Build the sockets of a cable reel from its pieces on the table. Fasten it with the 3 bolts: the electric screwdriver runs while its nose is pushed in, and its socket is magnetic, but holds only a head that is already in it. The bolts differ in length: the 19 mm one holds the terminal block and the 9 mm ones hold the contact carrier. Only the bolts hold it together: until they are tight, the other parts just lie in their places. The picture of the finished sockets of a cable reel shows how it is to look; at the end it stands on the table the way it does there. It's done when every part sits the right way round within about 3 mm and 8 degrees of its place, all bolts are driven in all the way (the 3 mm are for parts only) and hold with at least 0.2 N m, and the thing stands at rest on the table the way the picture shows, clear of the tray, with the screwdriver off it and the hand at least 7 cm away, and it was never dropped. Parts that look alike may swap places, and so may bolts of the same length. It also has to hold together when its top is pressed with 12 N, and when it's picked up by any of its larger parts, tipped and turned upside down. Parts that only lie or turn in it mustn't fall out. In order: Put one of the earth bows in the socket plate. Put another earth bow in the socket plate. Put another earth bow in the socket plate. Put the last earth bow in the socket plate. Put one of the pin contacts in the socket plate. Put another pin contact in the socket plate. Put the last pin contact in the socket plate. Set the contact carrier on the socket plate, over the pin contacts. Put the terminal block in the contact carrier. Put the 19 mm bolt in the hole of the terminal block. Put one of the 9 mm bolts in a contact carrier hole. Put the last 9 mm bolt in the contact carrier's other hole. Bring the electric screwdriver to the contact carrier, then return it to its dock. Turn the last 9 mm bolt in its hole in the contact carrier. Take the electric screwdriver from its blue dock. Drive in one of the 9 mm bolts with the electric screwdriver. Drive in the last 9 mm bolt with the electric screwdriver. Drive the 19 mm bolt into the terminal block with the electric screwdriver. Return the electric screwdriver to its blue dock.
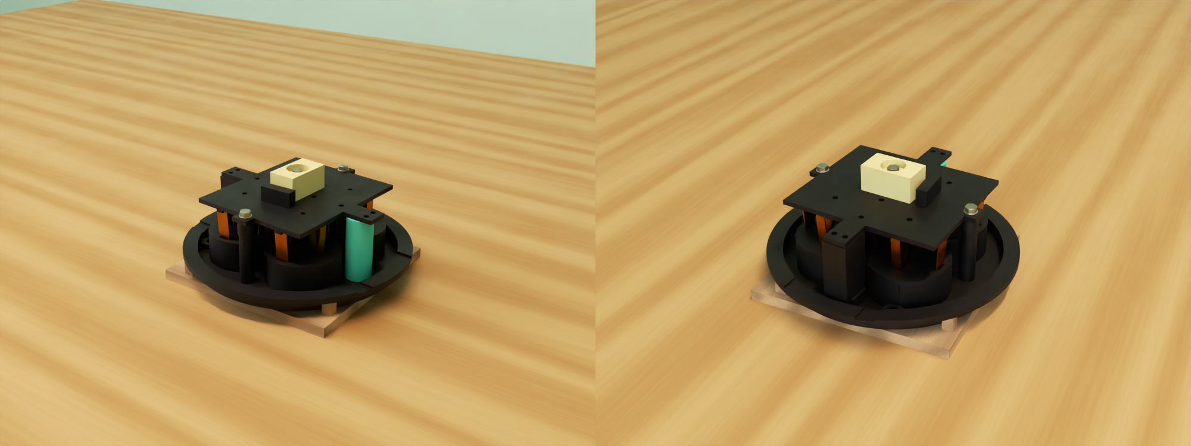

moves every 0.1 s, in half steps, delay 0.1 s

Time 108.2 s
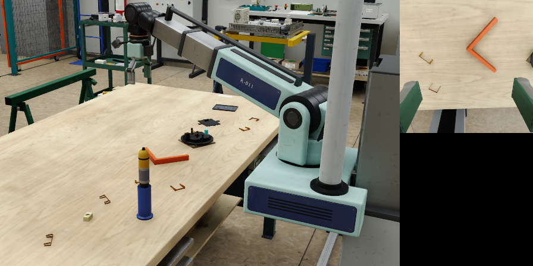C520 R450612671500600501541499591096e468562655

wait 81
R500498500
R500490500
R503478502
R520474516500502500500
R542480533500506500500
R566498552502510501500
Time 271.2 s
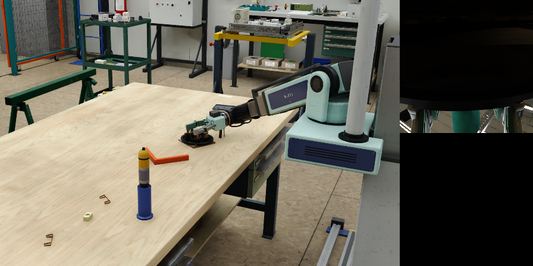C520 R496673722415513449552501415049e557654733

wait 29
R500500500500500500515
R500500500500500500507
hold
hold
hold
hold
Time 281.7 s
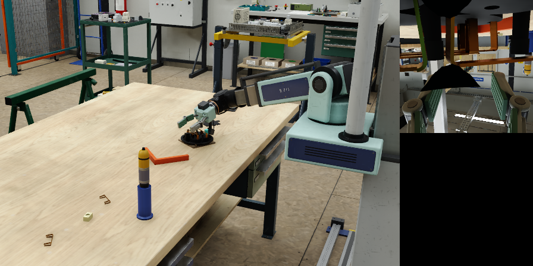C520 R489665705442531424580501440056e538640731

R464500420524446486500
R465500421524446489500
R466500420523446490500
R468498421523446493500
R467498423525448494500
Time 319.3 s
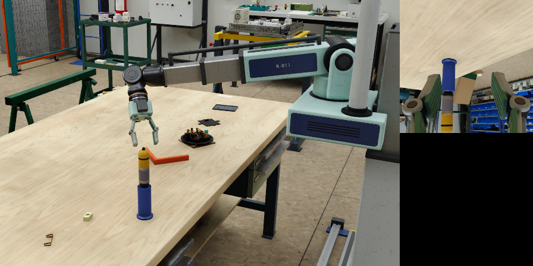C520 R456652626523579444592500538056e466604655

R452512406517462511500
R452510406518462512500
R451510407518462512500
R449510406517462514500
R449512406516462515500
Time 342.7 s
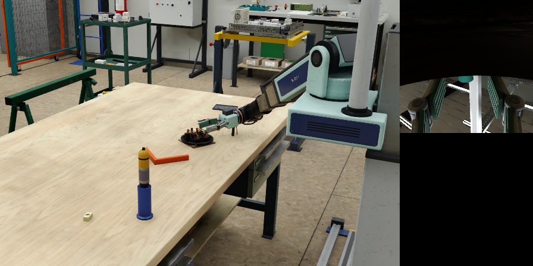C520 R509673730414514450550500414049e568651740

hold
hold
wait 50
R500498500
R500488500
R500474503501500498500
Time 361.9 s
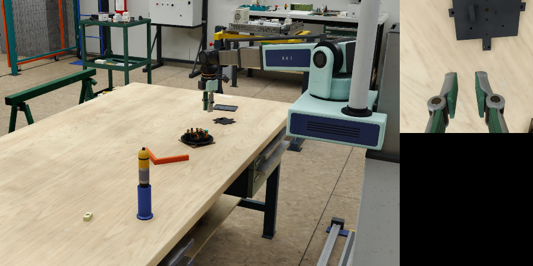C520 R516670787501600500559499419020e530609767

R596498494500482500500
R582498496500486500500
R561498497500488500500
R535498497
R517500498
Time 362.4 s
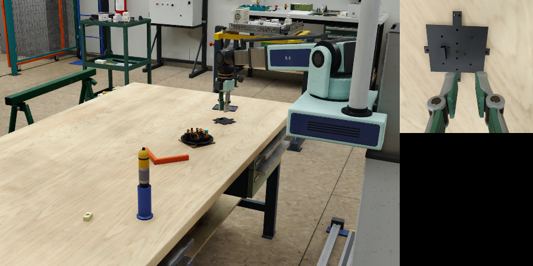C520 R532669786500600500567500426020e544608765

R506500499
hold
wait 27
R495500506
R482500519
R471500530
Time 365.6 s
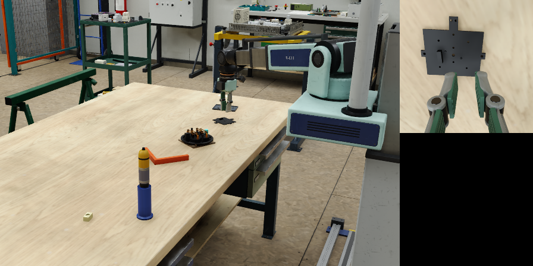C520 R532669787501600500567500426020e544608766

R465502538
R468502534
R480500522
R491500511
hold
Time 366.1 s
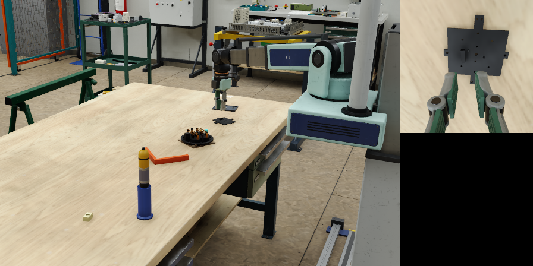C520 R526670793501600500567499426020e539608772

hold
R500500500
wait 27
R500510500
R500532500
R499560502
R499572502
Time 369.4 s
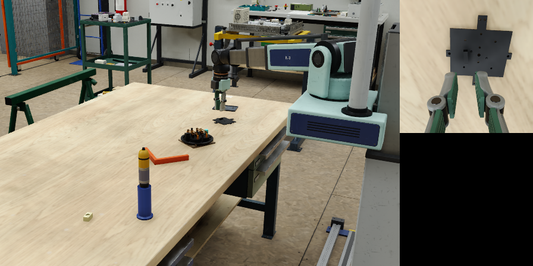C520 R526672793501600500567500426020e539612772

R500562500
R500536497
hold
hold
R500500500
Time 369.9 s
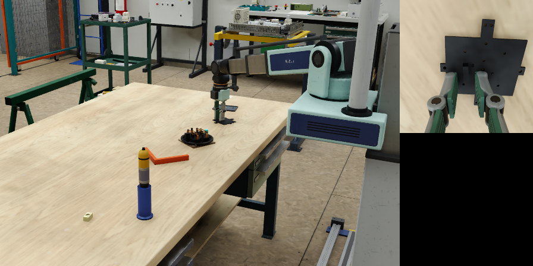C520 R526682793501600500567499426020e538619772

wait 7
R500500500500500500480
hold
hold
hold
hold
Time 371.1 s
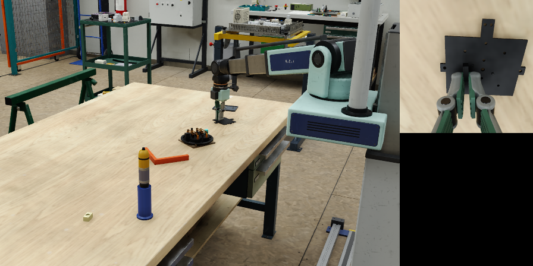C520 R526682793501600500567499426005e539619772

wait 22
R500492500
R500480500
R497464490500488500500
R493450477500472500500
R489444463500454500500
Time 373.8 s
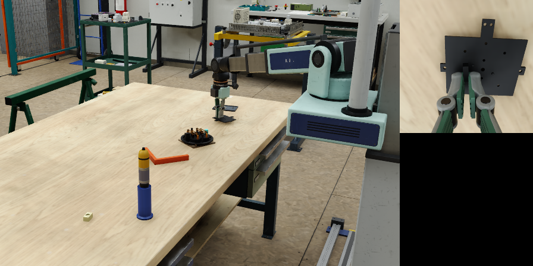C520 R526677792501600500571500430004e538615771

R487446452500442500500
R485452448500434500500
R485460445500432500500
R485466445500432500500
R485472445500432500500
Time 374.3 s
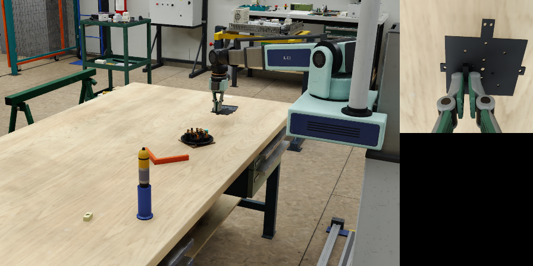C520 R523667781501600501595500470004e537606760

R483476444498430499500
R483482444498430499500
R483486444497430500500
R485490445499430502500
R485492445499430502500
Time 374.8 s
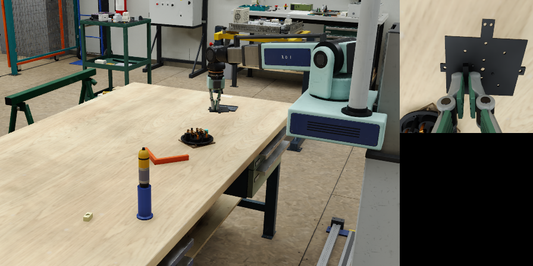C520 R519663769501600500598499521004e534602750

R483494444500432500500
R483496444500432500500
R483498444500432500500
R483500444500430500500
R483500444500430500500
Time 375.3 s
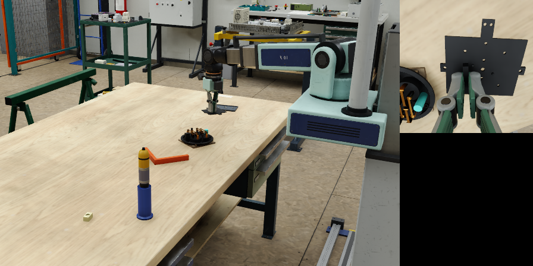C520 R516662757500600501575499566004e532602739

R485500445500430500500
R485500445497430500500
R485500445497430500500
R483500444500430500500
R483500444500432500500
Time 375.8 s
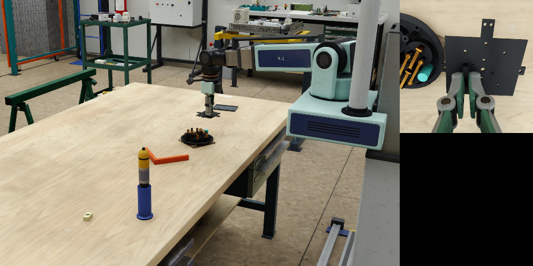C520 R512662745500600500532500595004e530601728

R483500444500432500500
R483502444500432500500
R485502445500430500500
R486502443500430500500
R486502443499430502500
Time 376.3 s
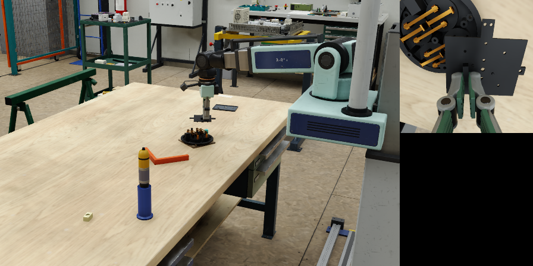C520 R508663733500600501481499598004e528602718

R487504446499434502500
R487506449500438500500
R490510461500452500500
R491516475498470499500
R496514489498486499500
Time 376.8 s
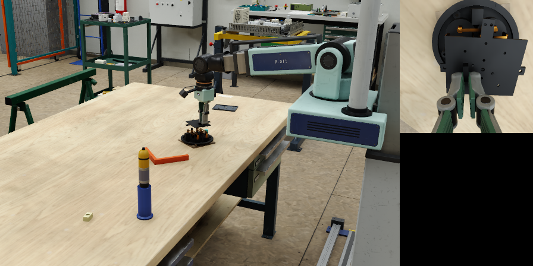C520 R506664723500600501444499583004e526603709

hold
R501504498500498500500
hold
R500500500
hold
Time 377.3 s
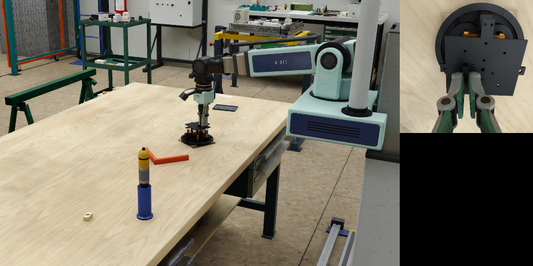C520 R506665723500600500442500581004e526604709

hold
R500500500
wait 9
R500502500
R500510500
R500524500502500501500
R498532499500500503500
R498524499
